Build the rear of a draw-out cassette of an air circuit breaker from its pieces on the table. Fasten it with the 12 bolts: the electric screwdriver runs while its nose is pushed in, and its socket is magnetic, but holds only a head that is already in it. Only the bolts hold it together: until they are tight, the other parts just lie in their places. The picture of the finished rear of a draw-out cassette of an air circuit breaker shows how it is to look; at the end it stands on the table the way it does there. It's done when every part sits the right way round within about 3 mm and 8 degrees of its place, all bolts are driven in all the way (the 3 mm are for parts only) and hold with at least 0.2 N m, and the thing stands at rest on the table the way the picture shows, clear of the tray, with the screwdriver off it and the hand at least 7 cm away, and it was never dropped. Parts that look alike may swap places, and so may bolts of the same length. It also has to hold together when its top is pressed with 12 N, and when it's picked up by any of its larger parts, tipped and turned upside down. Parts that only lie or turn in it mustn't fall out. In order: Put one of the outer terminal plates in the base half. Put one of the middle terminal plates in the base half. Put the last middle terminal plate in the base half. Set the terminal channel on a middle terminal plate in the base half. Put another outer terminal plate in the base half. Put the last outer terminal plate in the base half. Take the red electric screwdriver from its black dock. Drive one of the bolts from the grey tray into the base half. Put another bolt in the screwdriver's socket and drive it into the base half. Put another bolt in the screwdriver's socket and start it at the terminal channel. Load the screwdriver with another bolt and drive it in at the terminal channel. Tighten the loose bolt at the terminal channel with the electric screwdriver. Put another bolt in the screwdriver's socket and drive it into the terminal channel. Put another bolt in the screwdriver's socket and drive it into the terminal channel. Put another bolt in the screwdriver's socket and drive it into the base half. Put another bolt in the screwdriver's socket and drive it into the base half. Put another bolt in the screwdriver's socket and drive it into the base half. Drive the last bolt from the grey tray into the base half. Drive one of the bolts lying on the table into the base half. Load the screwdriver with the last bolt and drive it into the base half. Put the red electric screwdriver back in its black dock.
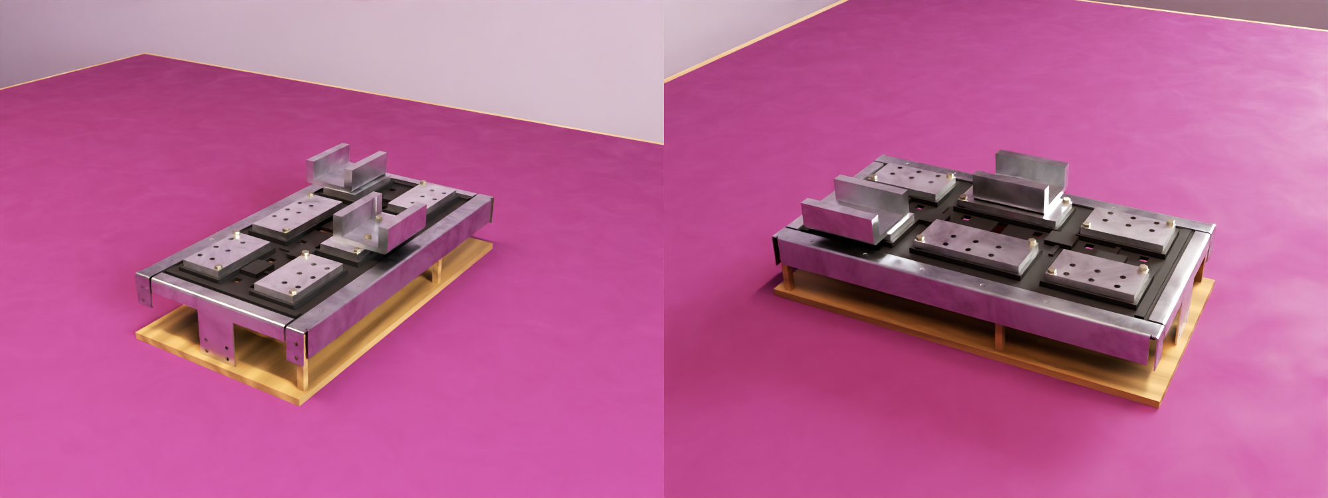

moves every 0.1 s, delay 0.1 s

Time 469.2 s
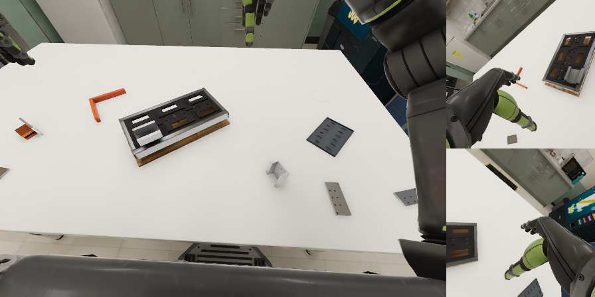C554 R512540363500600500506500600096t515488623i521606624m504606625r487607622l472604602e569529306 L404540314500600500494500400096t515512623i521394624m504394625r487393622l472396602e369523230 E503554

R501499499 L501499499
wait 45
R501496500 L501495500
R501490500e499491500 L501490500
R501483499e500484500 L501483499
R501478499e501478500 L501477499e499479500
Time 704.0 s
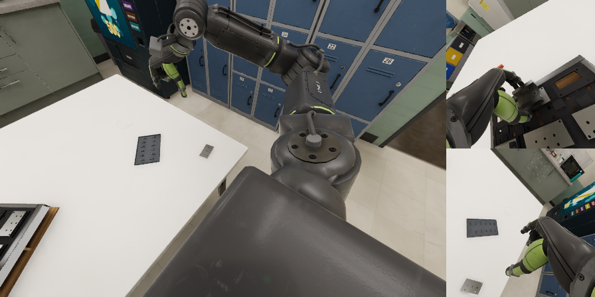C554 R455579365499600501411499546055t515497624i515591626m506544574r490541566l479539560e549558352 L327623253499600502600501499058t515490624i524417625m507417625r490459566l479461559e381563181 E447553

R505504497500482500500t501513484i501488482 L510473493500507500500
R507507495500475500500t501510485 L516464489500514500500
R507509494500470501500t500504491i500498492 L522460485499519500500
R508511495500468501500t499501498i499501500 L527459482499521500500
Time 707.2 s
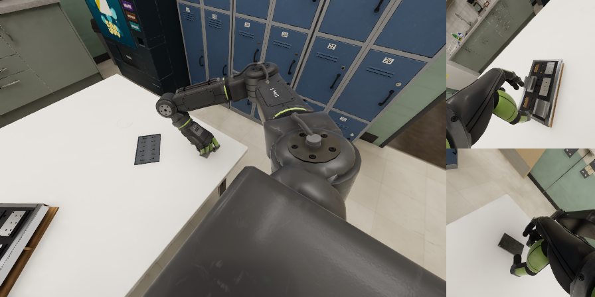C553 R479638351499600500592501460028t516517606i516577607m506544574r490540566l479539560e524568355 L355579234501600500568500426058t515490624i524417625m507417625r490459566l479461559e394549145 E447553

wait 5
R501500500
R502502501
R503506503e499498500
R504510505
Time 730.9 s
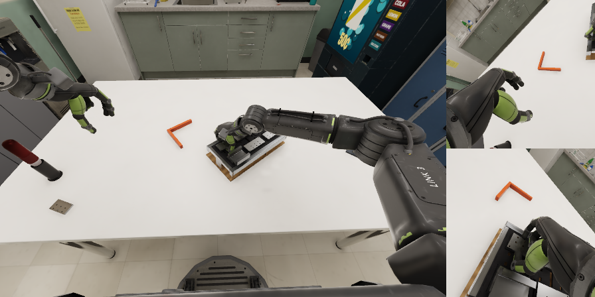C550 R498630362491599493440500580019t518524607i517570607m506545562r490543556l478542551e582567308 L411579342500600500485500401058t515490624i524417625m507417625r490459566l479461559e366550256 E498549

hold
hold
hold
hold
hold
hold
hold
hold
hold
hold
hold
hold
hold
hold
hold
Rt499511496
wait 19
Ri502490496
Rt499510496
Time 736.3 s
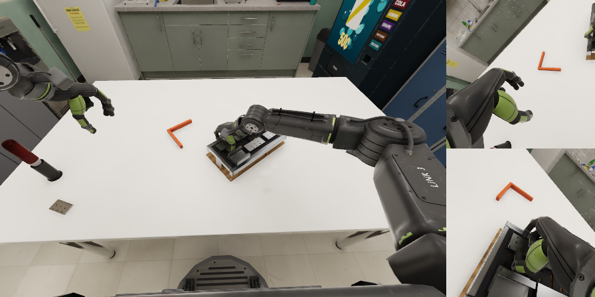C550 R498631361490599492439500579018t516524606i517570607m506545562r489543555l479542551e582567307 L411579342500600500485500401058t515490624i524417625m507417625r490459566l479461559e366550256 E498549

R500499500500498501500
hold
hold
hold
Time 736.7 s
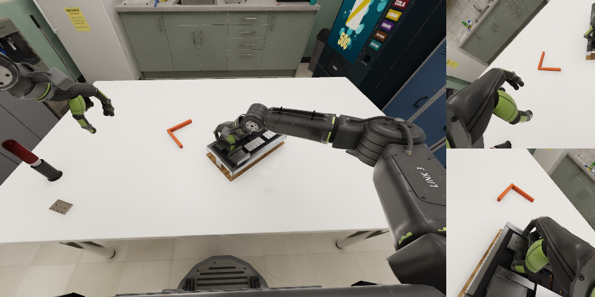C550 R497630362490599492437500578018t517524607i517570607m506545562r489543555l479542551e582567308 L411579342500600500485500401058t515490624i524417625m507417625r490459566l479461559e366550256 E498549

hold
hold
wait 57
R501499499499500500500
R500499500498500501500
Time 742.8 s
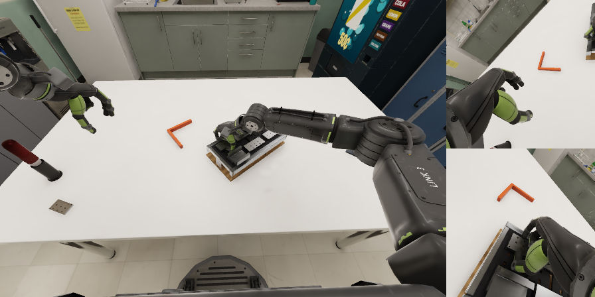C550 R497630362490599492437500578018t517524607i517570607m506545562r489543555l479542551e582567308 L411579342500600500485500401058t515490624i524417625m507417625r490459566l479461559e366550256 E498549

R500499500498500502500
Ri501491496
R500499499500501501500
R499499499500502500500
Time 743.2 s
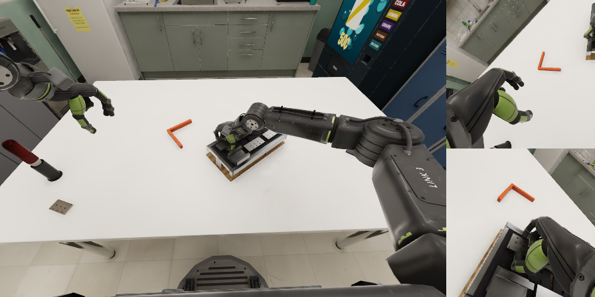C550 R497630362488599489437501578018t517524607i517569607m506545562r489543555l479542551e581567308 L411579342500600500485500401058t515490624i524417625m507417625r490459566l479461559e366550256 E498549

R500499499500503500500
R500499498t501511496
hold
R501499498500498500500
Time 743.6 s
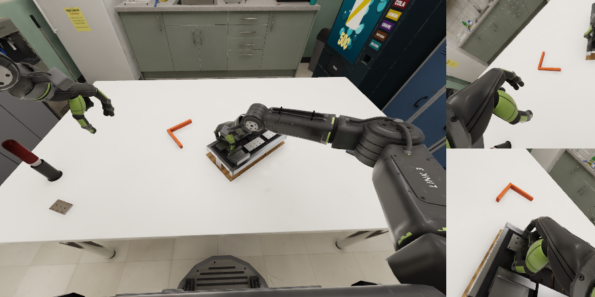C550 R497630362488599490440501580018t516524607i517570607m506545562r489543555l479542551e582567308 L411579342500600500485500401058t515490624i524417625m507417625r490459566l479461559e366550256 E498549

R502499498500497500500
hold
R502499499
R502499499500502501500
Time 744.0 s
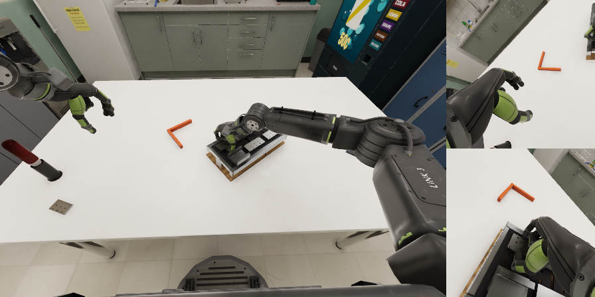C550 R497631361488599489438501578018t516524607i517570607m506545562r489543555l479542551e582567307 L411579341500600500485500401058t515490624i524417625m507417625r490459566l479461559e366550256 E498549

R502499500500503501500
hold
R501499500
hold
R501499500500499500500
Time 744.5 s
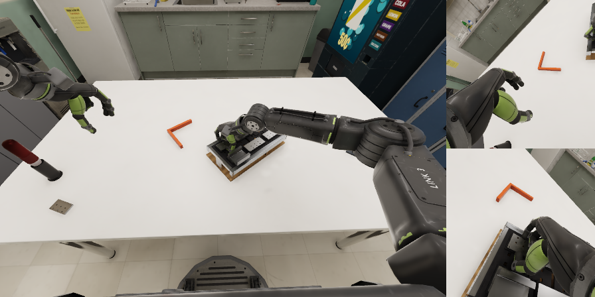C550 R498631362487599489440501580018t516524607i517570607m506545562r489543555l479542551e582568307 L411579342500600500485500401058t515490624i524417625m507417625r490459566l479461559e366550256 E498549

R500499499
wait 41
Rt501509497i502492497
Rt500504499i500496499
Rt500499500i500501500
Rt499497500i499503500
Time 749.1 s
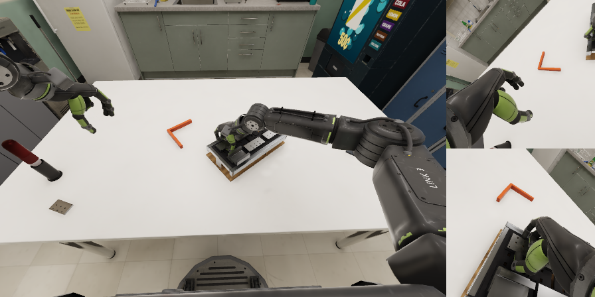C550 R497631362488599489439501579018t516524607i517570607m506545562r489543555l479542551e582568307 L411579342500600500485500401058t515490624i524417625m507417625r490459566l479461560e366550256 E498549

Rt499495501i499505500m500500501
Rt500495500m500499503r500499503l500499502
Rt500497500m500499506r501497506l500498504
Ri500501500m500500506r501497506l500498504
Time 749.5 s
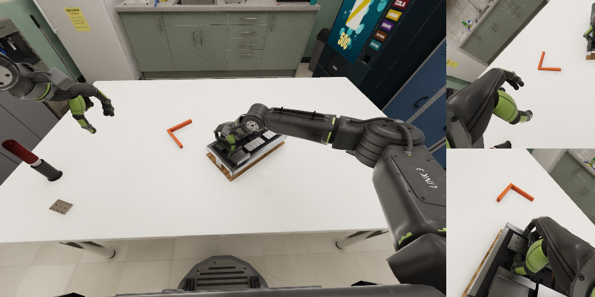C550 R497631362488599489439501579024t516520607i516574607m506544563r489543556l479542551e582568307 L411579342500600500485500401058t515490624i524417625m507417625r490459566l479461560e366550256 E498549

Rm500500506r500498506l500499505
Rm500500505l500499504
hold
hold
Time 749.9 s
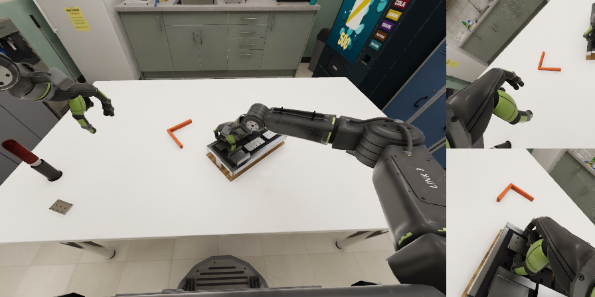C550 R497631362488599489439501579025t516519607i516575608m506544572r490540564l479539557e582568307 L411579342500600500485500401058t515490624i524417625m507417625r490459566l479461560e366550256 E498549

hold
hold
Rt501500499
hold
hold
hold
hold
hold
Rt500499501
hold
hold
Rt499500500
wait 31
R502497499
R503493499
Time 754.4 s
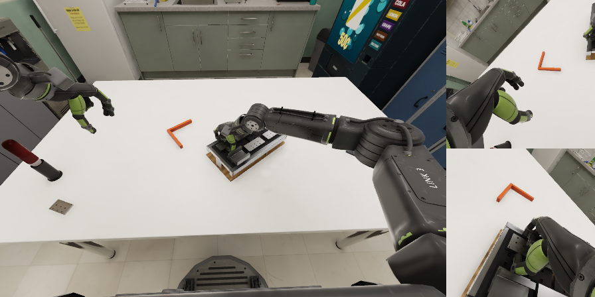C550 R497631362488599489439501579025t516519607i516575608m506544573r490540564l479539558e582568307 L411579342500600500485500401058t515490624i524417625m507417625r490459566l479461560e366550256 E498549

R508485499500501499500
R516478498501502499500
R525473495501504499500t500497500e521482493
R534471492501505498500t500496500 Le500500501
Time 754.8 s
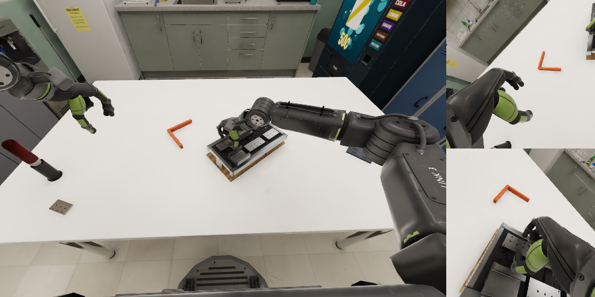C550 R502624361489599490441501580024t516521606i516575608m506544573r490540564l479539558e585565306 L411579341500600499485500401058t515490624i524417625m507417625r490459566l479461560e366550256 E498549

R537471492501506498500m500500501r500500501l500500501
R539473494501507498500
R540477492500507497500m500500501r500500502l500500501
R541473491501507497500m500500501l500500501
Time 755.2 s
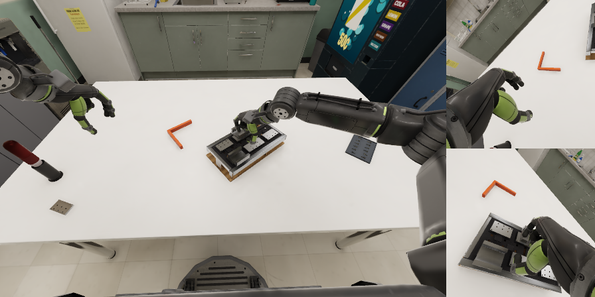C550 R518613359491599493449501586026t517518606i516575608m506544573r490540565l479539559e597557300 L411580342500600499485500401058t515490624i524417625m507417625r490459566l479461560e366550256 E498549

R542473490501506498500t500501500
R543475491501506498500
R544476491500506498500
R543475491500506498500
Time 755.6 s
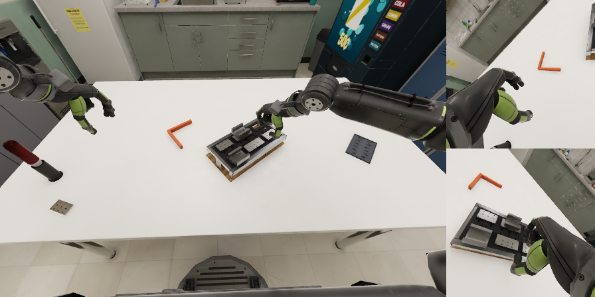C550 R536602355494600496458501591025t516519606i516575608m506544574r490540566l479539559e609552290 L411580342500600500485500401058t515490624i524417625m507417625r490459566l479461560e366550256 E498549

R542475490501506498500
R542475489501506498500
R543475489501507497500
R543475490501507497500
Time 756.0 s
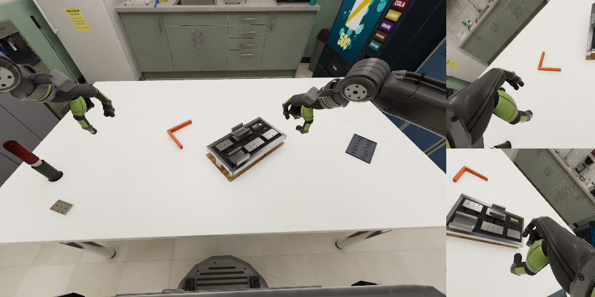C550 R555592351496600498467501594025t516519606i516575608m506544574r490540566l479539559e619550277 L411580342500600500485500401058t515490624i524417625m507417625r490459566l479461560e366550256 E498549

R540476490502507498500
R538479490502507498500
R531482492501506498500
R521488495500504499500
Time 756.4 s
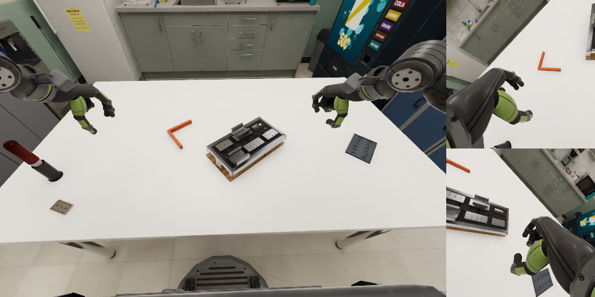C550 R572583347499600501477499597025t516519606i516575608m506544574r490540566l479539559e624549265 L411580342500600500485500401058t515490624i524417625m507417625r490459566l479461560e365551256 E498549

R511493497
hold
hold
hold
hold
